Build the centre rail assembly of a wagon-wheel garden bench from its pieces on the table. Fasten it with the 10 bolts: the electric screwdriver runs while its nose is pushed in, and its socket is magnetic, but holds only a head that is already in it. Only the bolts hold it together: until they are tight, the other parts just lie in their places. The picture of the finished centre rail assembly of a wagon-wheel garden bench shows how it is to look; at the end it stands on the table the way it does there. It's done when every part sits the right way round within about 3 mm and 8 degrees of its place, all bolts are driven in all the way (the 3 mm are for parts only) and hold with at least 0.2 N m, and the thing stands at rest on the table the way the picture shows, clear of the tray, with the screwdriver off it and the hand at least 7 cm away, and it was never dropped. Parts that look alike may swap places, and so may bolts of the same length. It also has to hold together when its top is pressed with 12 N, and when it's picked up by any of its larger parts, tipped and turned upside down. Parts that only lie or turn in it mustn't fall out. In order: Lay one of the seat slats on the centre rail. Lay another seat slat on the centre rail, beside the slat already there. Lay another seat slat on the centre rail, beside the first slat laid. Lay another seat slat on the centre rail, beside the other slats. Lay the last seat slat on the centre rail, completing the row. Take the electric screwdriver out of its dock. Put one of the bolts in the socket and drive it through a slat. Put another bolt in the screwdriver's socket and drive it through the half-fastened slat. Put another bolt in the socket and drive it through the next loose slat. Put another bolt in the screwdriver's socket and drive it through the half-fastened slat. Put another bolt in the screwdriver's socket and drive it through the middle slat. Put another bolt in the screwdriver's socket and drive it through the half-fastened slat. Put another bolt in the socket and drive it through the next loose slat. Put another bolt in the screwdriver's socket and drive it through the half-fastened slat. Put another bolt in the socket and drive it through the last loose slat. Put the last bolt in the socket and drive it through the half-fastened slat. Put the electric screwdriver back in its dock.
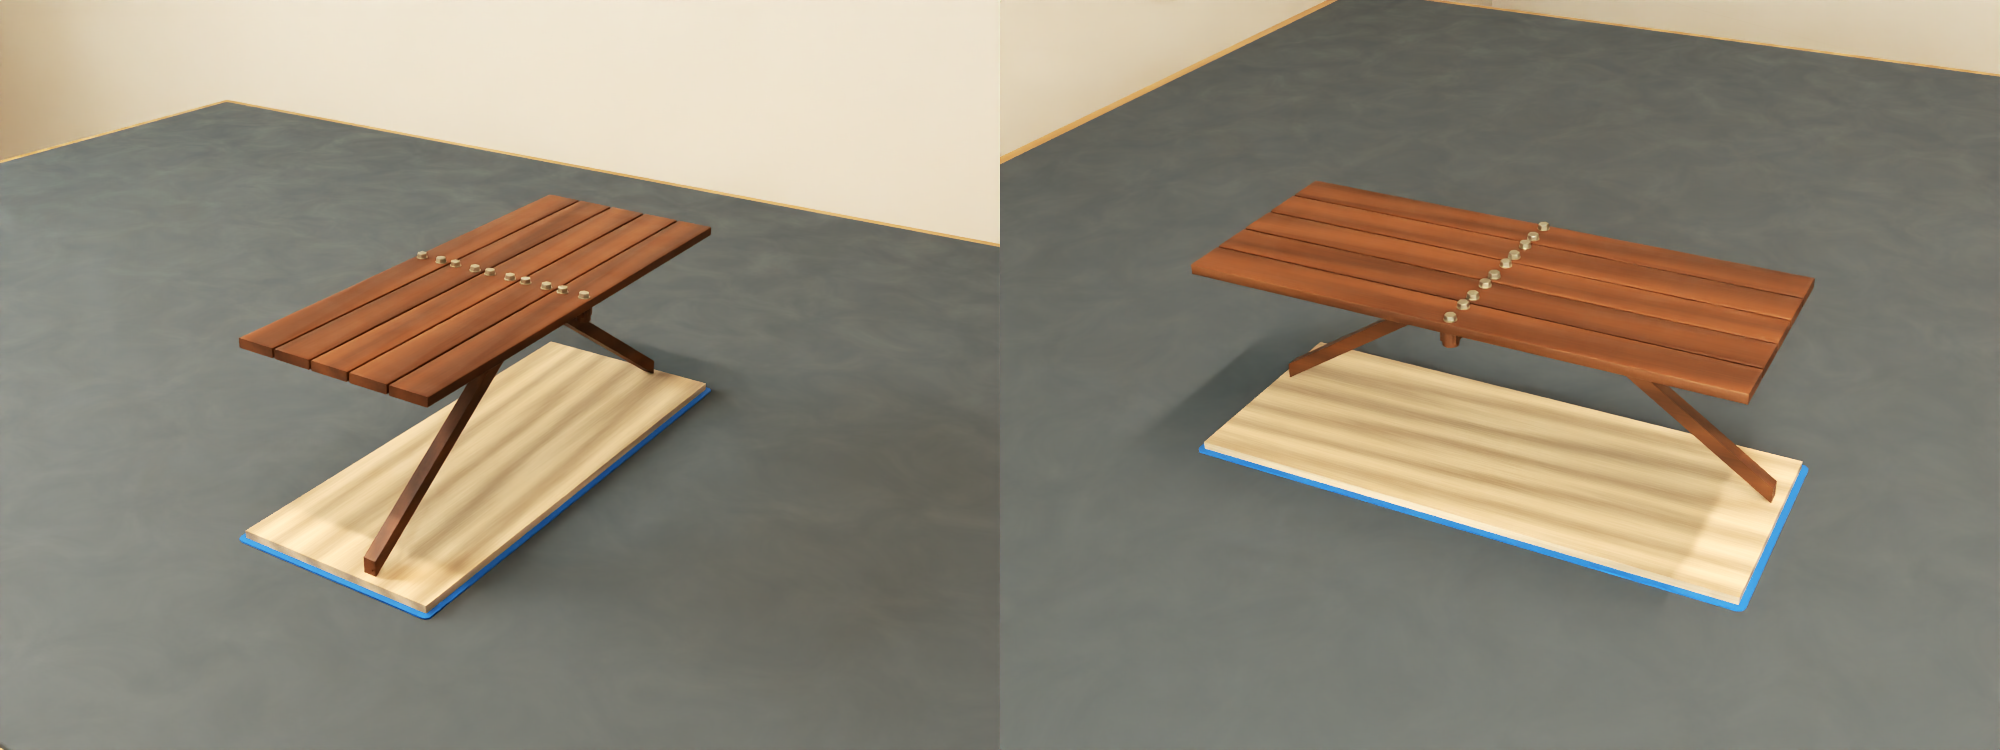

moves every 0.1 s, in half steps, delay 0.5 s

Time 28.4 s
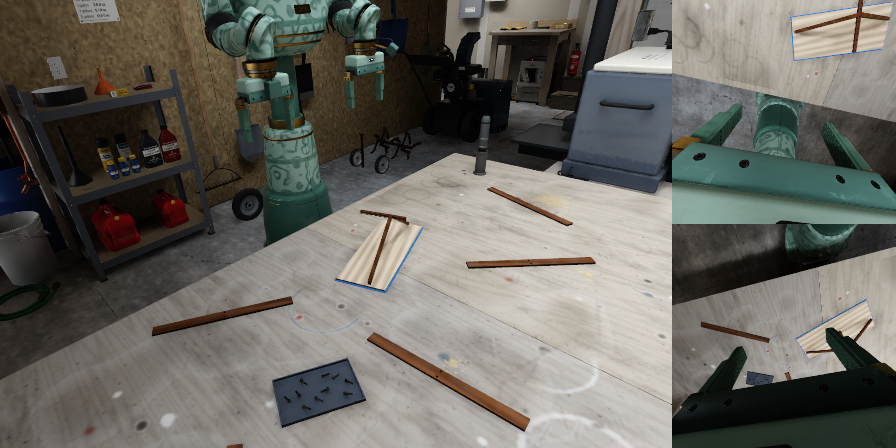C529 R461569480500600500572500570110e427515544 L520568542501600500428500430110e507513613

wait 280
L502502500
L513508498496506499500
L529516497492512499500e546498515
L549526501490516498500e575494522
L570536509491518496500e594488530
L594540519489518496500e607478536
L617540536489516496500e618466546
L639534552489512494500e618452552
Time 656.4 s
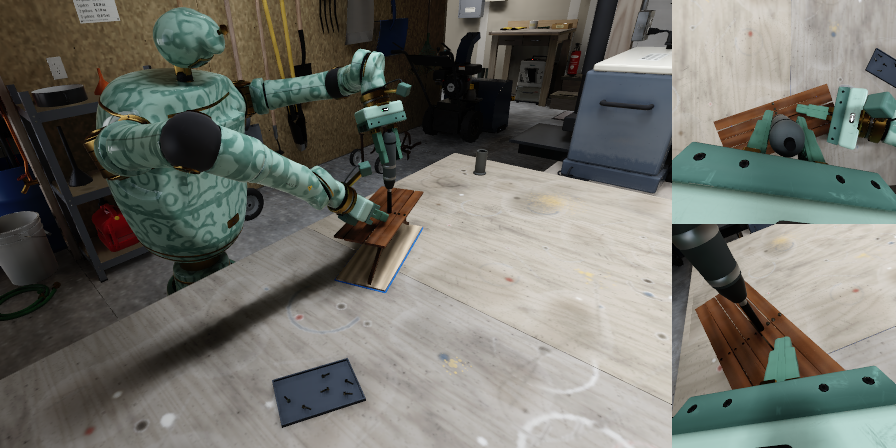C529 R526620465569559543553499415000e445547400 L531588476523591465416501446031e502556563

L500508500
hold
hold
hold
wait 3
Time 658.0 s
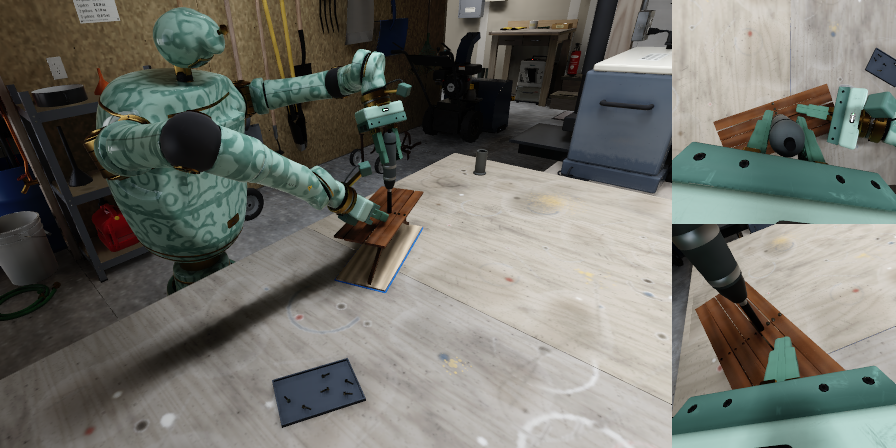C529 R526620465569559543553499415000e445547400 L531588476523591465416501446031e502556563

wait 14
R500502500
R500506500
R500506498
R500506498
R498508498
R498508500
R500508500
R500510500
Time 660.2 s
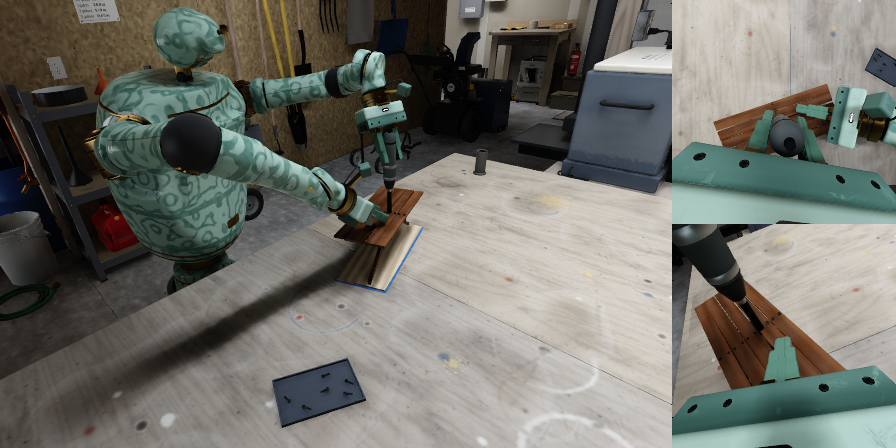C529 R526621465569559543553499415000e445548400 L531588476523591465416501446031e502555563

R500500500 L500498500500500500500
hold
hold
hold
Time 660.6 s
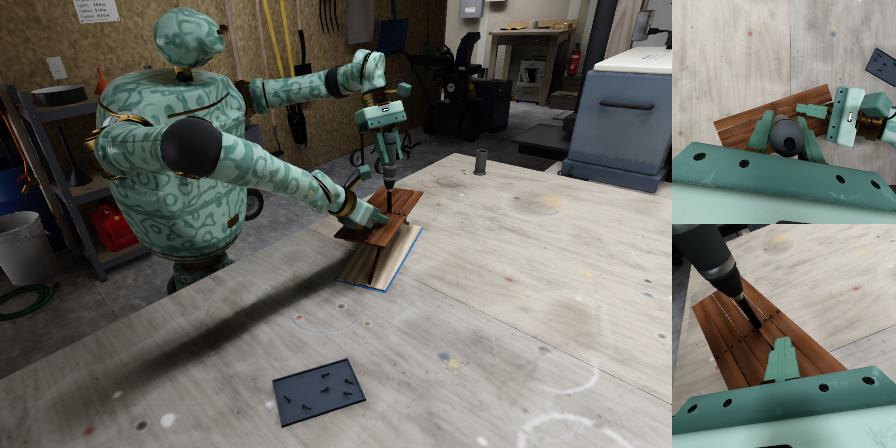C529 R526622465569559543553499415000e445549399 L531588476523591465416501446031e502555563

hold
hold
hold
hold
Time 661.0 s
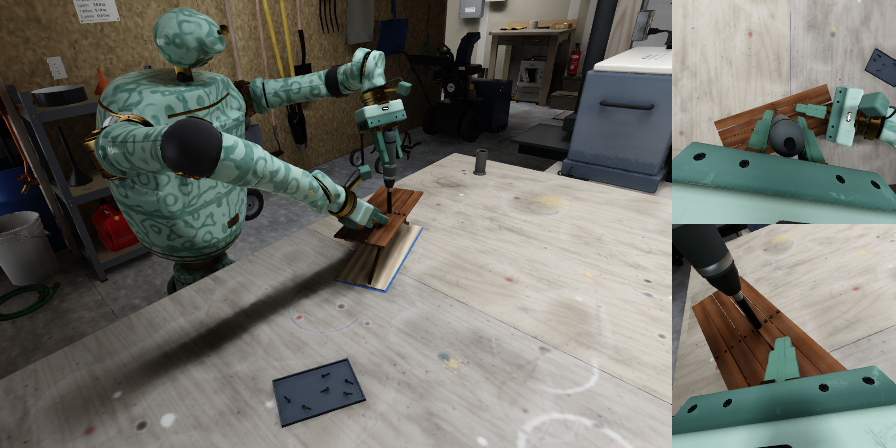C529 R526622465569559543553499415000e445549399 L531588476523591465416501446031e502555563

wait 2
L500500500
R500502500 L500494500
L500486500
L500478500
R498502500 L500464502
L498462502
L500474502
hold
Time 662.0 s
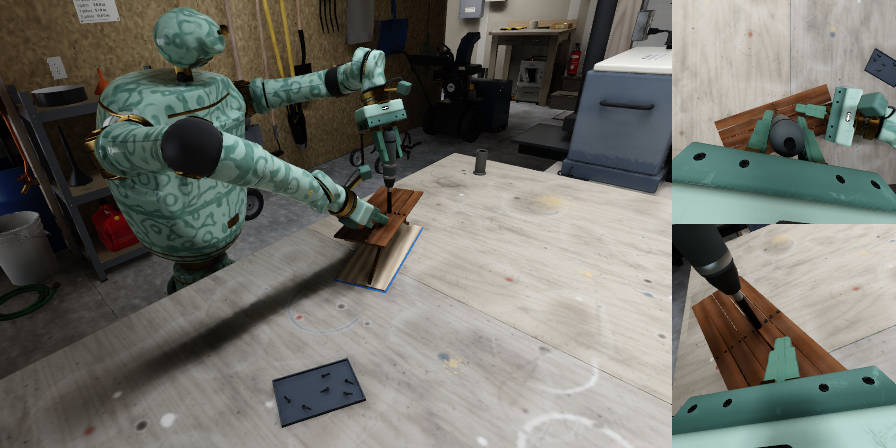C529 R526622465569559543553499415000e445549399 L531587476523591465416501446031e502555563

hold
hold
L498496500
hold
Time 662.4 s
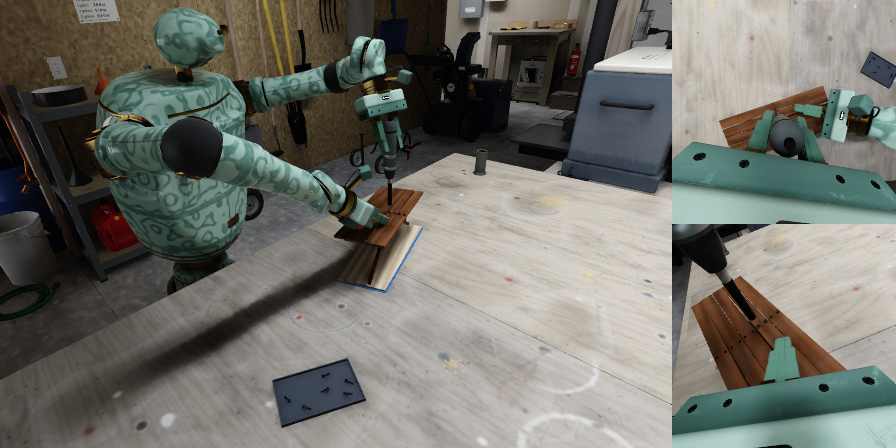C529 R526622465569559543553499415000e445549399 L531581476523591465416501446031e502551562

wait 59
R498500500500500500514
R496486497500500500506 L498492500
R492470490502502500508 L498486498
R486454479506512503500 L497478493
R482452466511522504500 L496472489
R480462452521538508500 L497466481
R480478441528550511500 L501464474
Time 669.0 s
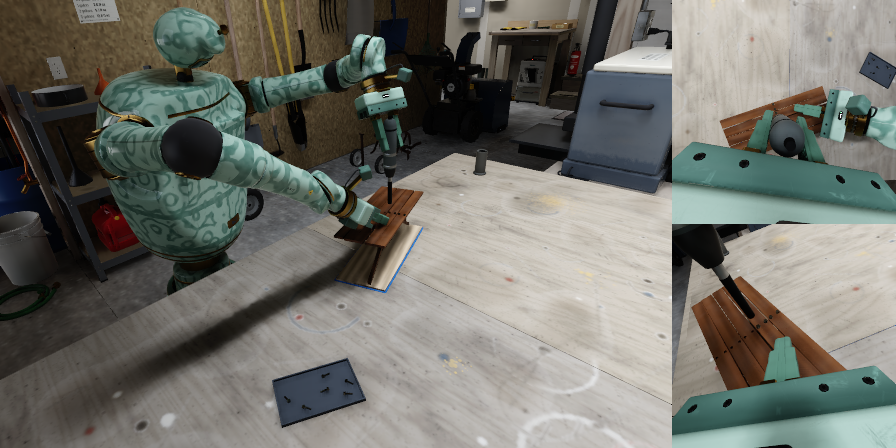C529 R526622464569559543553499415000e445550399 L532581476523591465416501446031e502551562

R481490439532556512500 L501462472
R480498441532558512500 L500464476
R480500441532558512500 L499466482
R479502439532556514500 L498470487
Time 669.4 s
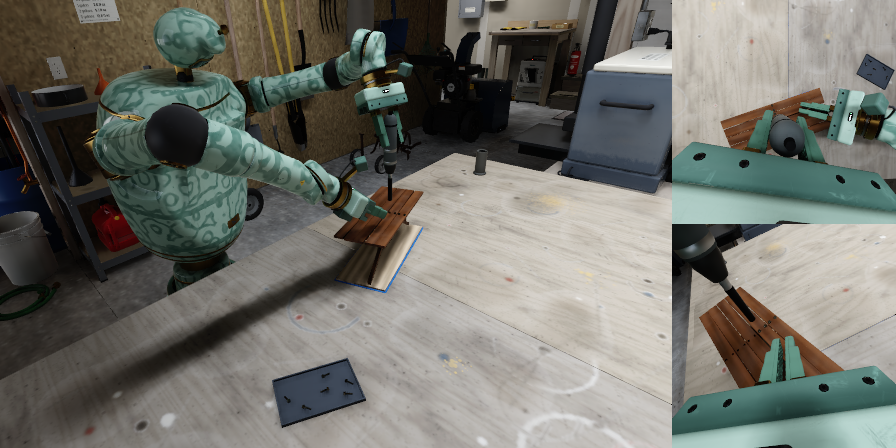C529 R523615460571558539546504411006e440543396 L531577475523591465416501446031e501548560

R481506438530556514500 L499478492500500500500
R483508436530558516500 L499484494
R481510438532558516500
R477510437532556516500 L498494500
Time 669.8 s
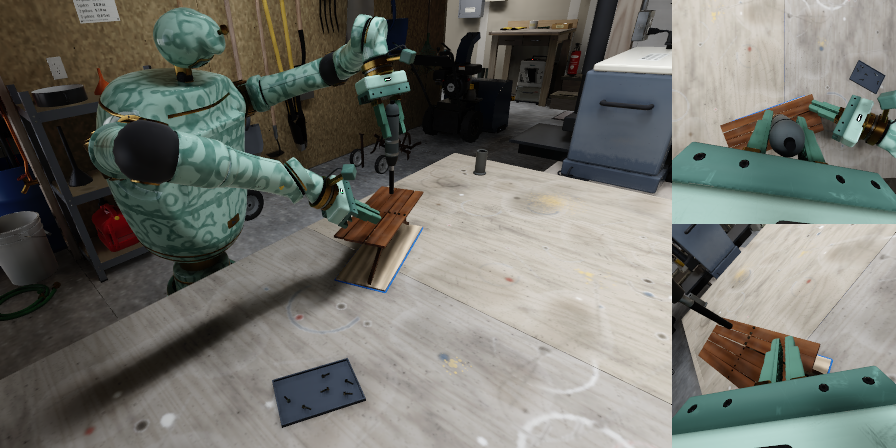C529 R519612448579557523507528404006e432547388 L532570469523591466416501446031e499544553

R475512436530556516500
R477514437529558518503
R474522440529558518500e492492497
R472526442529556520507
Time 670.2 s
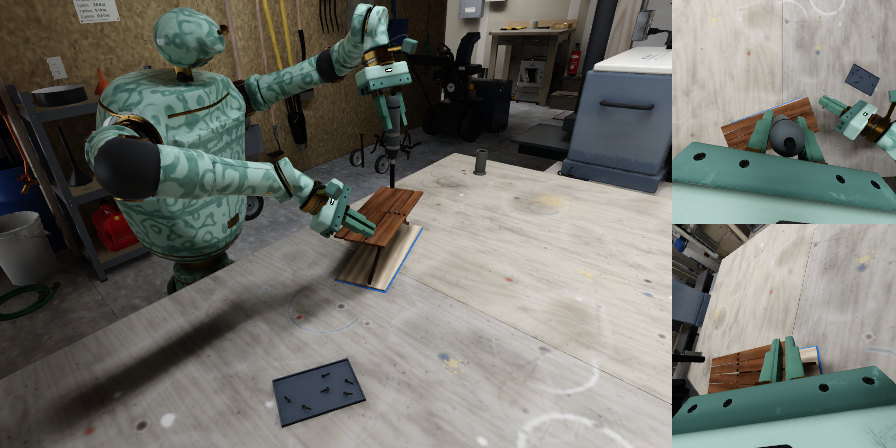C529 R515613434578562503465548419006e427550384 L532566467522591466416500446031e498541549

R470532440529556520500
R470534440529556520500
R470540440529556522500
R473540438526556523500
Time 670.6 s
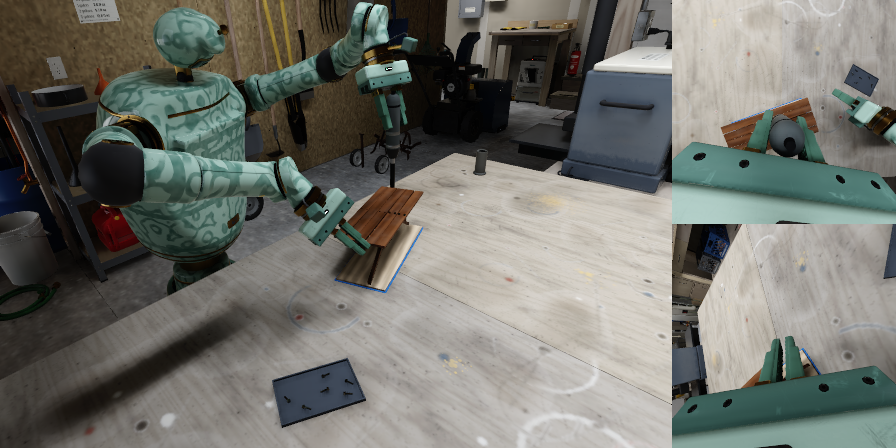C529 R510616421568572488432557454006e423551381 L532565466523591465416500446031e498541549

R471542436526556523500
R469542435526556523504
R467546437526556525500
R468548441526556525497e511516504
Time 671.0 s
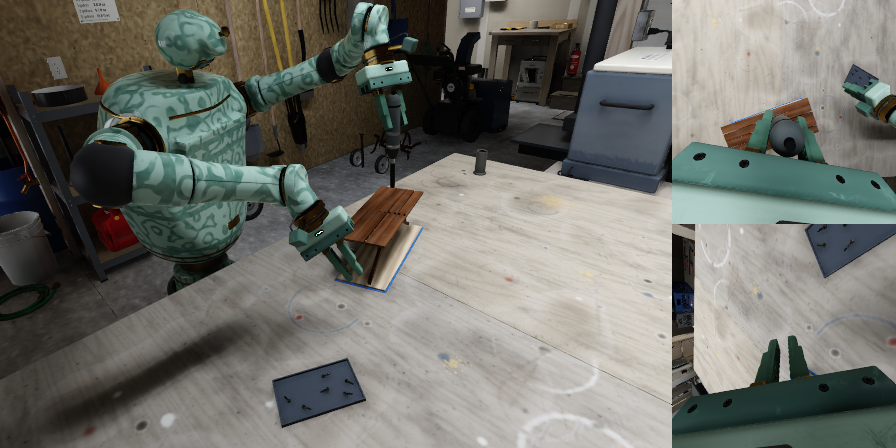C529 R504623408550584481414551500013e421551380 L532565467522591465416500446031e498541549

R471550446526552523500
R475544451523548520500
R480534464517536517500
R488520477510522512500
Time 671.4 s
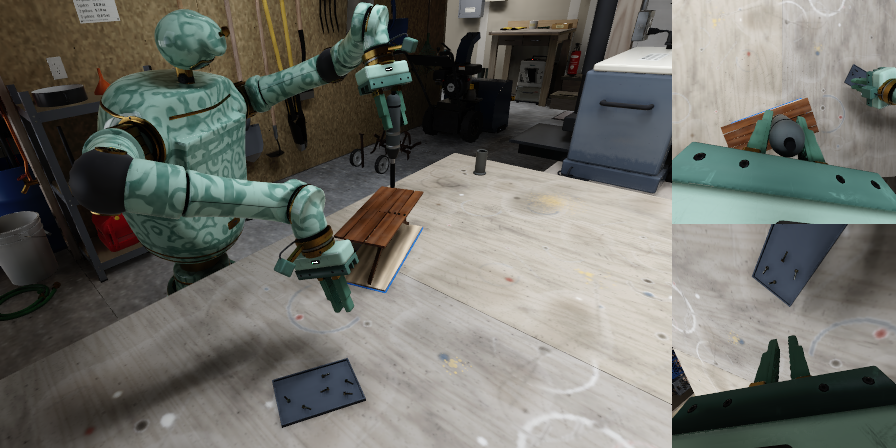C529 R498632395527595483416532544017e420554379 L532565467523591465416500446031e498541549

R494508489505510505500
R496502497
hold
hold
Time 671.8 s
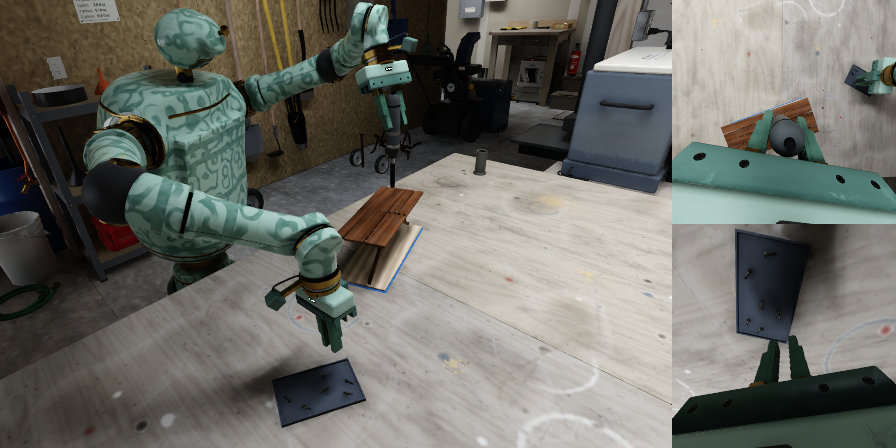C529 R492643383505600495437507577014e423558380 L532565467523591465416501446031e498541549

hold
hold
hold
hold
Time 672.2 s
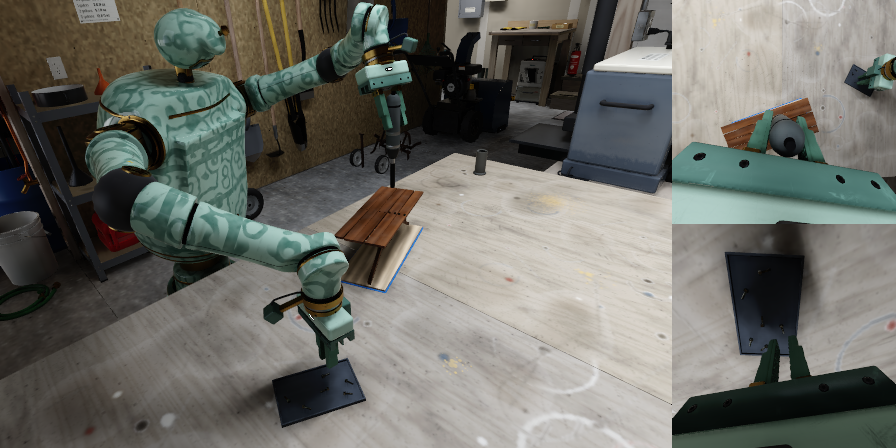C529 R491646379500600501446499584014e424561381 L532565467523591466416500446031e498541549

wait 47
R500498500500500500496
R498506500
R496518497500498500500
R496526497
R496528497
R496524497498498500500
R498520500498498500503
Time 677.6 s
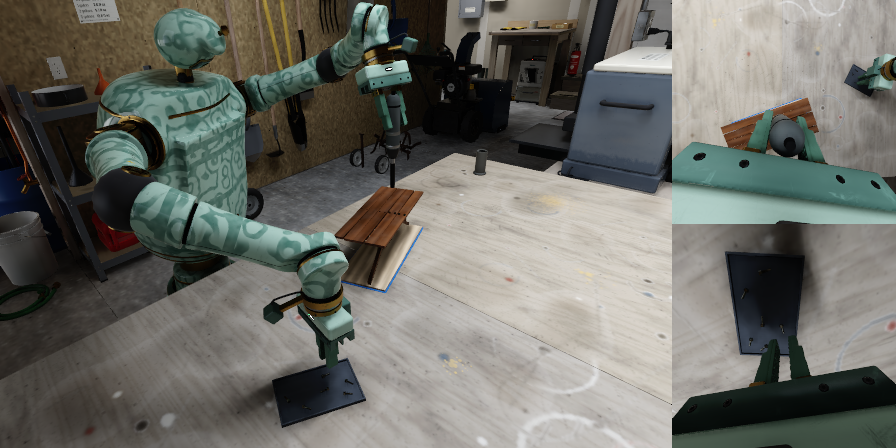C529 R491646379500600500445500584010e424561381 L532565467523591466416500446031e498541549

R500512500
R500506500500500500496
hold
hold
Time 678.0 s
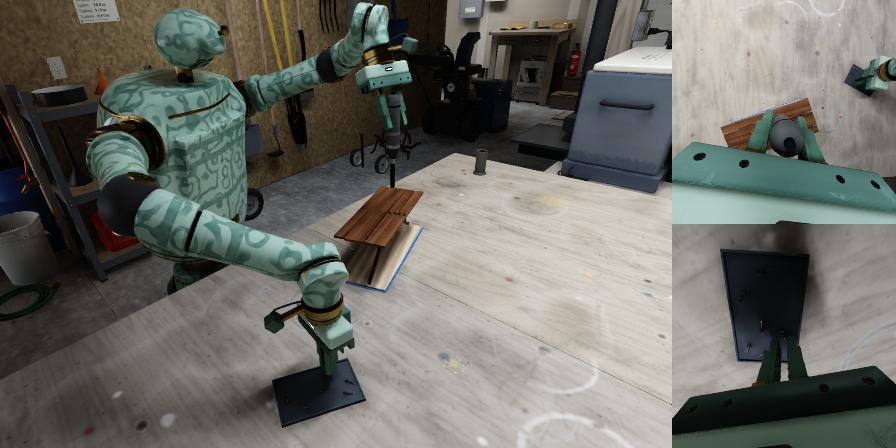C529 R490651379500600500445499583010e425564381 L532565467523591466416500446031e498541549

hold
hold
hold
hold
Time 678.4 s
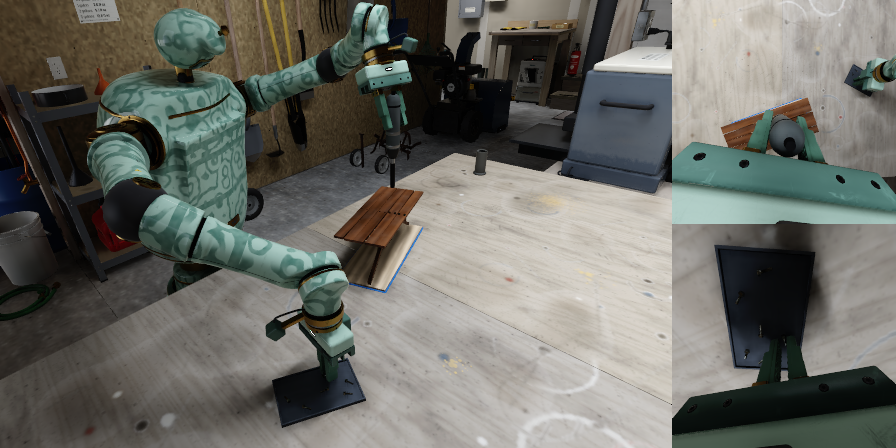C529 R490654379499600500444500583008e426566382 L532565467523591466416500446031e498541549

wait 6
R498500502
R497504504
R497506504
R498498502
hold
hold
hold
hold
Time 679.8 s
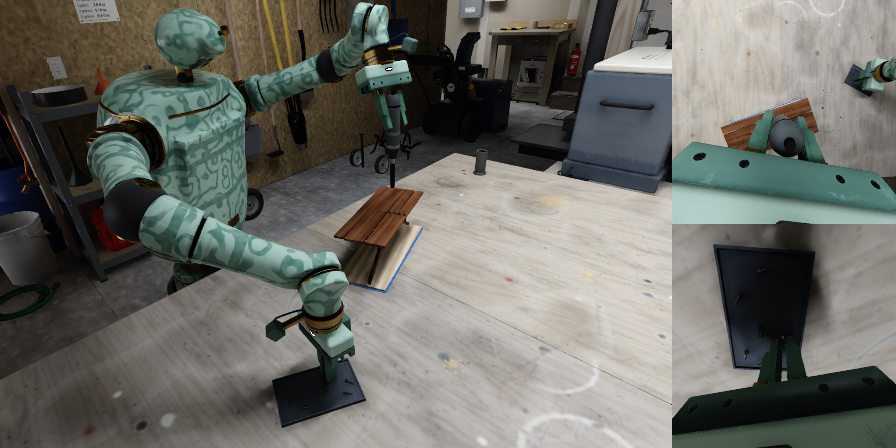C529 R490654379500600500444500583008e426566382 L532565467523591465416500446031e498541549

hold
hold
hold
hold
hold
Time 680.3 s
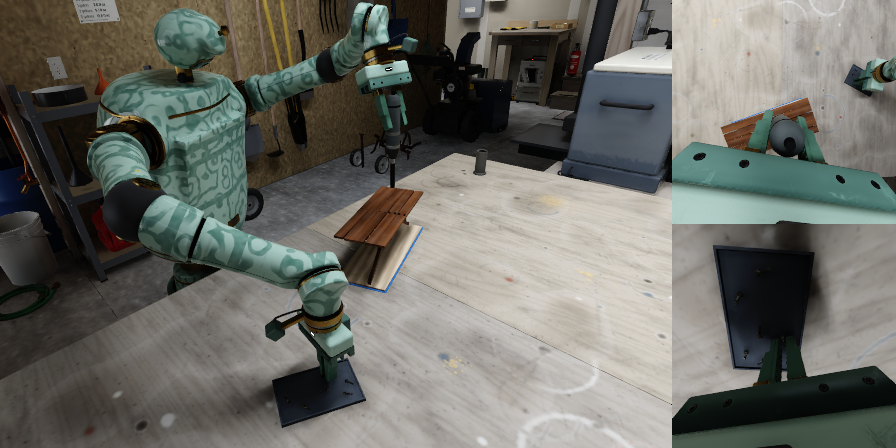C529 R490654379499600500444500583008e426566382 L532565467523591466416500446031e498541549

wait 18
R500498502500500500492
hold
hold
hold
hold
hold
hold
hold
hold
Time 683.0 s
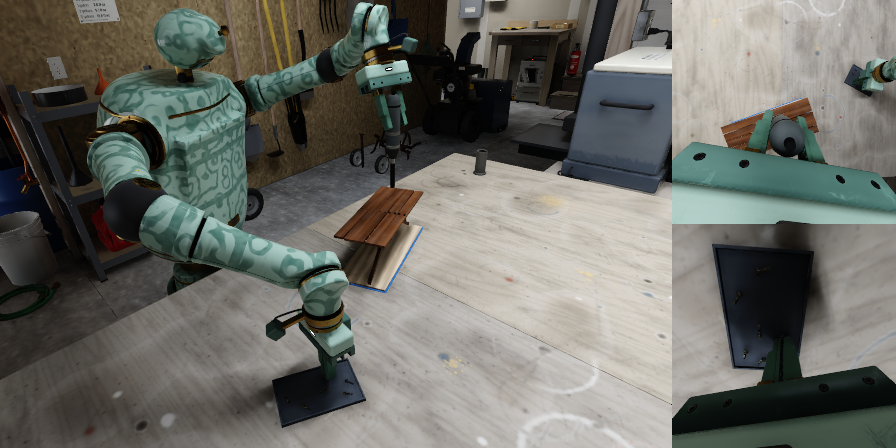C529 R490654379499600500444500583001e426566382 L532565467523591466416500446031e498541549

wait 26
R498496502
R498482502
R499468504500496498500
R503456517497484493500
R509452530494470491500
R514458545490454486500
R518466556487440481500
R522470557486436479500
R524470557484436477500e491488496
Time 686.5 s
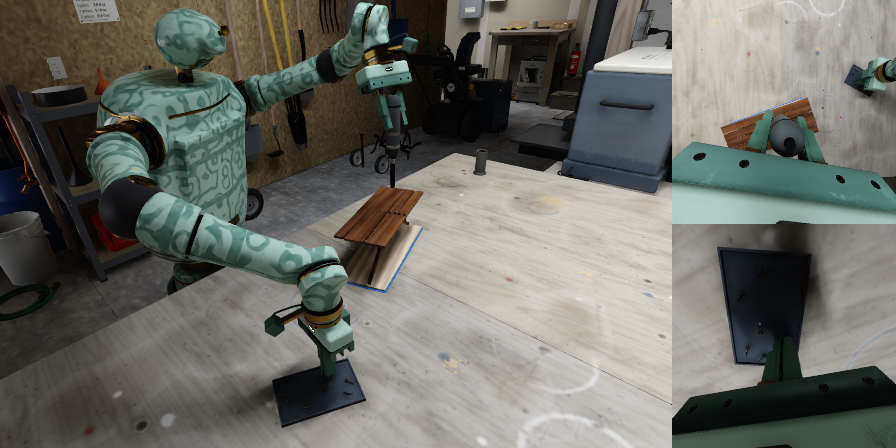C529 R490651379500600500443500582001e425564381 L532565467522591466416500446031e498541549

R524472559484436477500
R523472561484436475500
R523474563484436475500
R525474564483438472500
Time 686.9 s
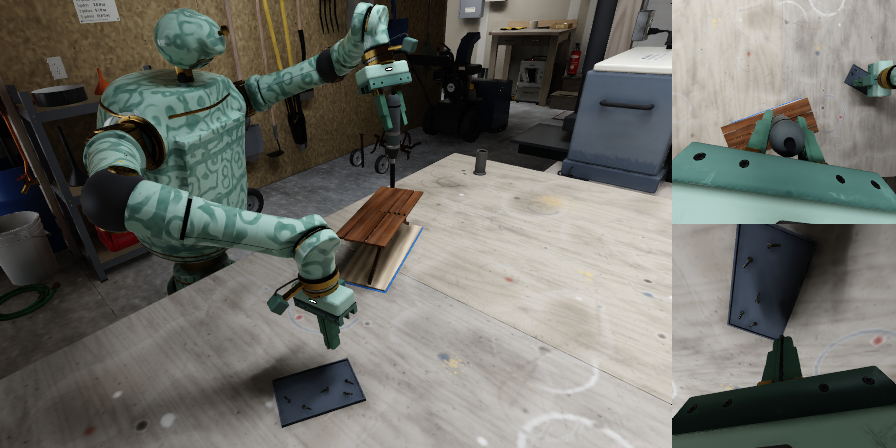C529 R493642388511599494421512560001e421560379 L532565467522591465416500446031e498541549

R525474564481438470500
R525472564481440470500
R523470565479442468500
R522468567478442465500e498504500
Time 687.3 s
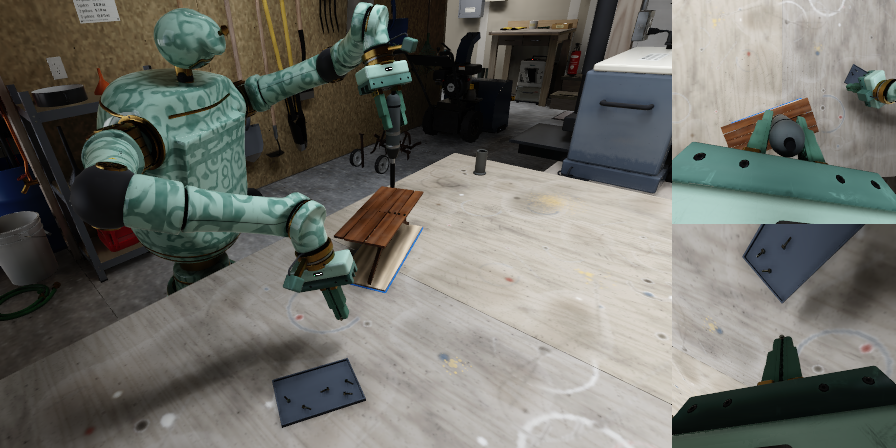C529 R498636400531595493406532515001e419558378 L532565467522591465416500446031e498541549

R520468567478444465500
R518468566478446463500
R521472565477446461500
R523470565475448459500
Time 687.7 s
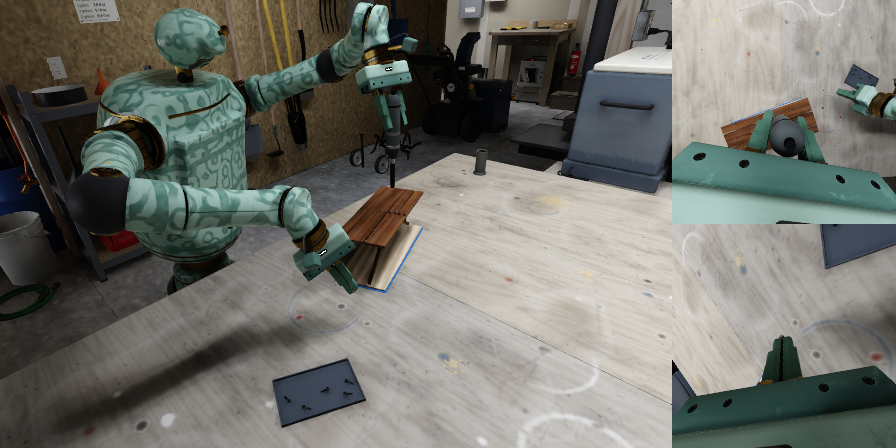C529 R504631414552586499419549468001e418560378 L532565467522591466416500446031e498541549

R522470567473452456500
R520468569472454454500
R518468566472456452500
R519466564473458450500
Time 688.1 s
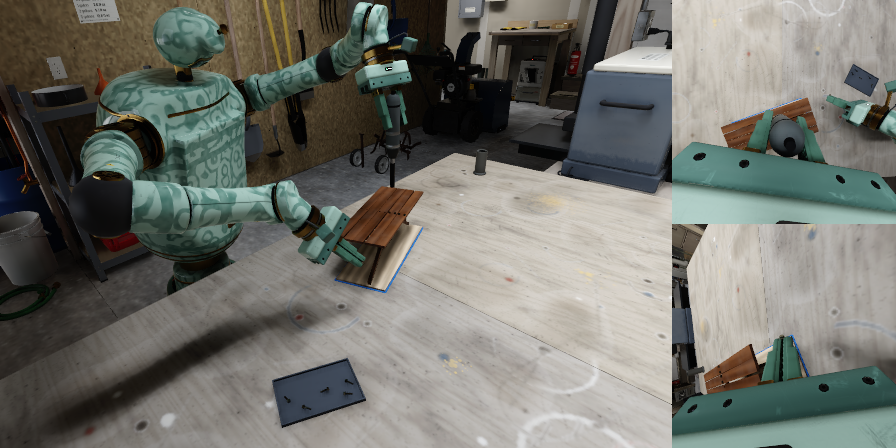C529 R509625428570571511454556431001e418562378 L532565467523591466416501446031e498541549

R519468564471460450500
R521470565471464450500
R525474562476470455500
R530478556480476464500
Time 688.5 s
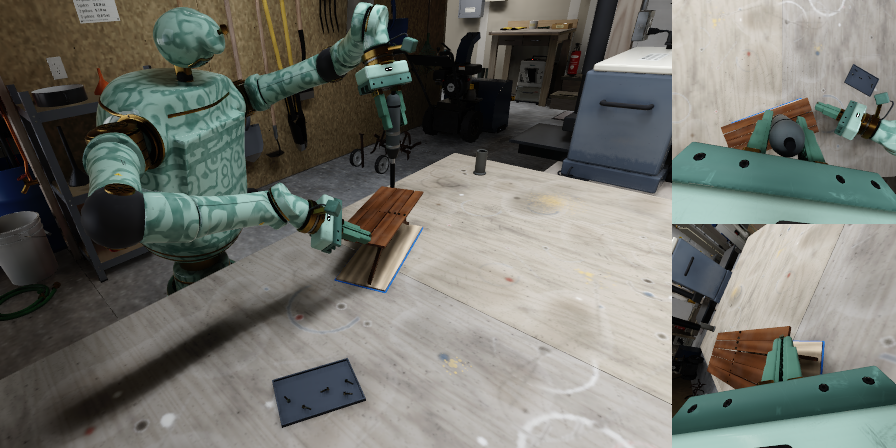C529 R514618442582551527500547411001e420567379 L532565467523591466416500446031e498541549

R538484548486484475500
R541492540493492484500
R537498533
R528498523
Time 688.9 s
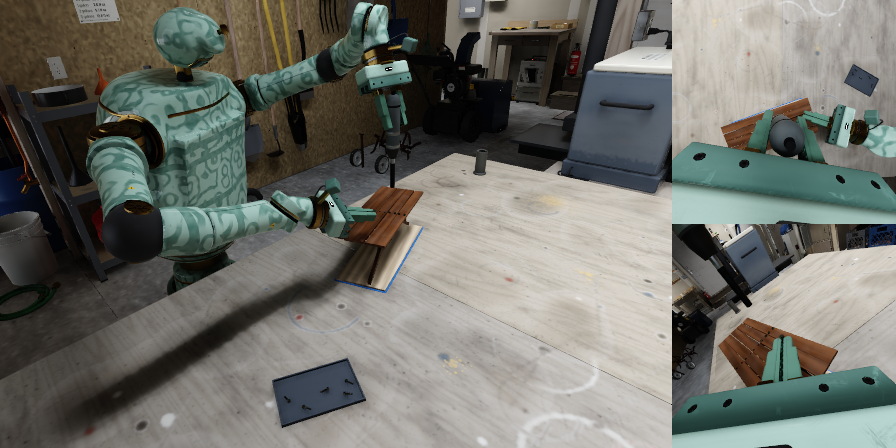C529 R518612456586528543539519410001e423576381 L532565467523591466416500446031e498541549

R516498513500500500500
hold
hold
hold
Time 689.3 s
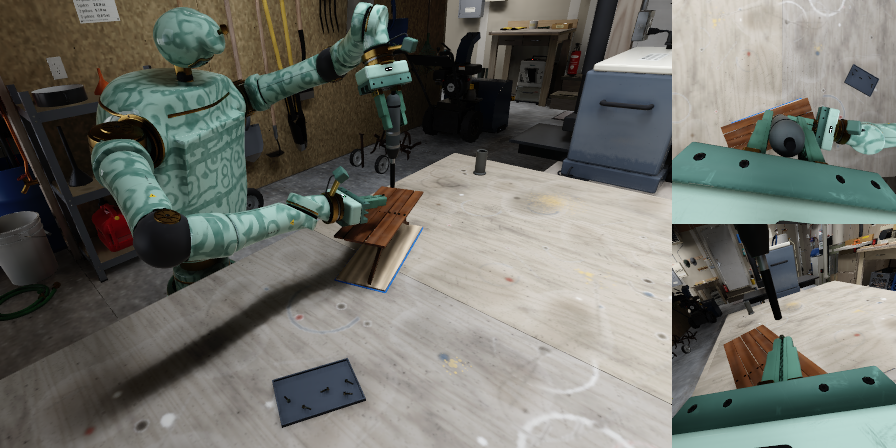C529 R526608466584517552553500415001e431582388 L532565467523591466416500446031e498541549

hold
hold
hold
hold
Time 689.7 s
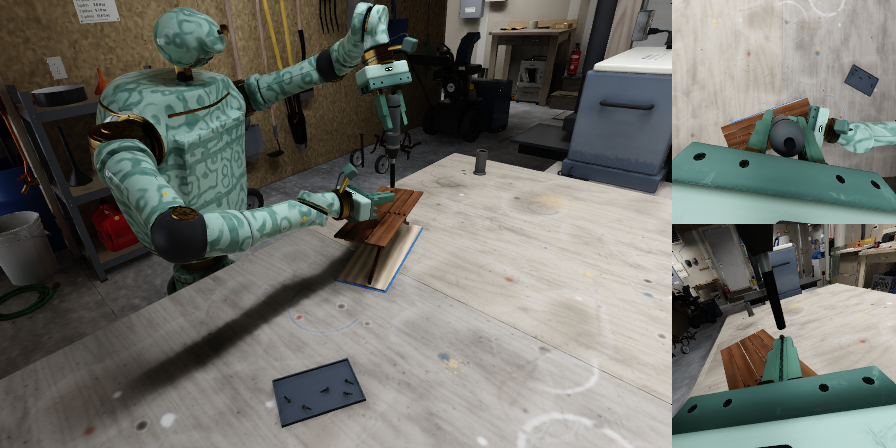C529 R530608470584516552553499415001e435583391 L532565467523591466416500446031e498541549

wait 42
L496502501
L493506503
L495508503
L497508504
R498498500 L498506502
L498502502
L498500502
L498500502
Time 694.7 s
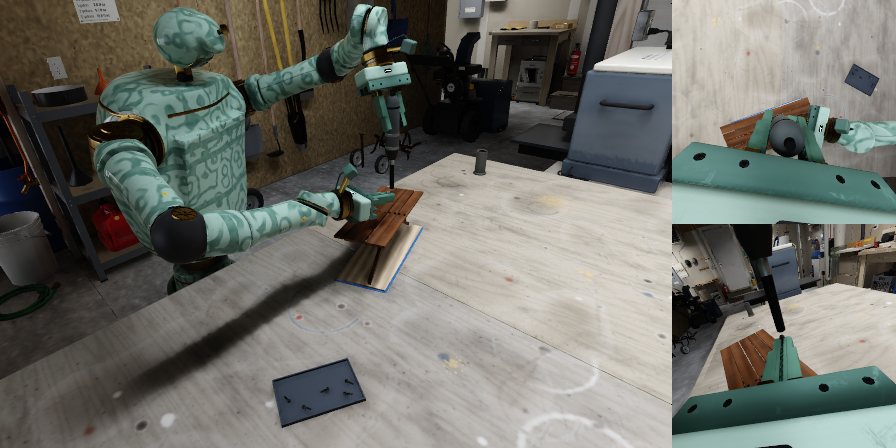C529 R530608469584516552553499415001e435583391 L531566467523591466416500446031e498542550

L500500498
hold
L500500502
L497498508
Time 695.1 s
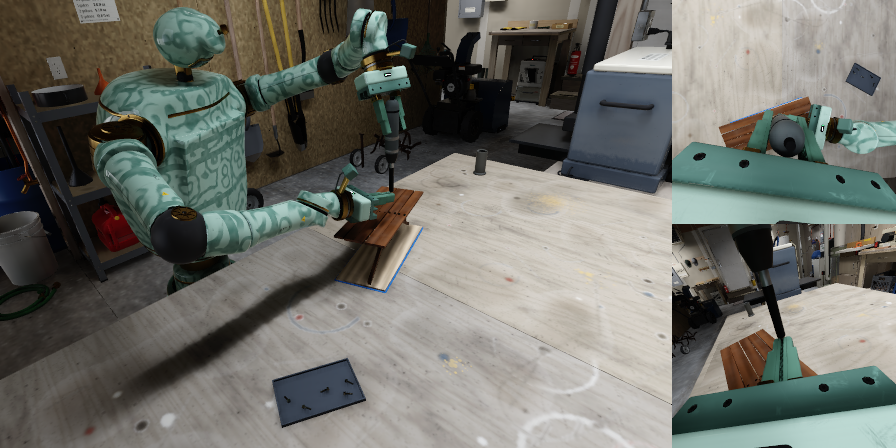C529 R530608469584516552553499415001e435583391 L531568467523591465416500446031e499543550

L495498503
L494500497
L499500496
L504498501
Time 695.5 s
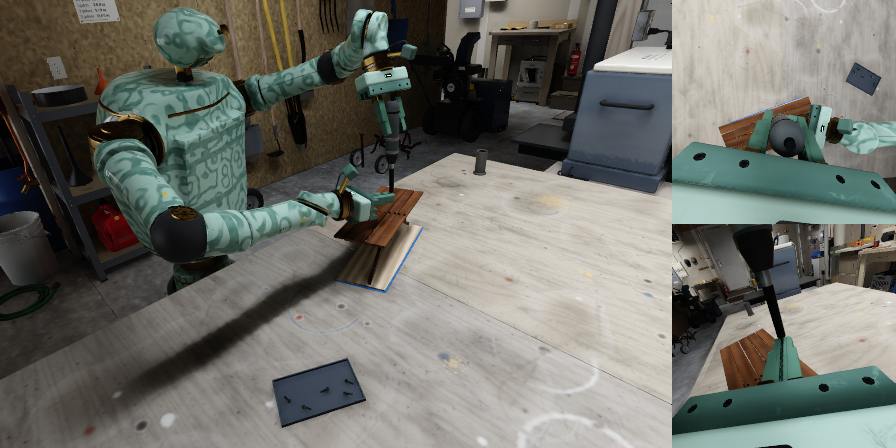C529 R530609469584517552553499415001e435583391 L532568467522591466416500446031e498543550

L499498506
L493498505
L494498499
L499498494
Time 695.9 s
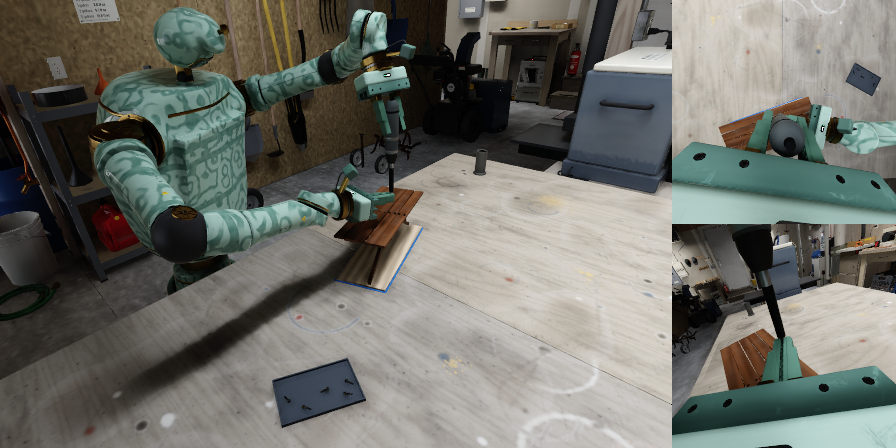C529 R530609469584517552553499415001e435583391 L531568467523591465416501446031e499543551

L501500496
L500498502
L497498506
hold
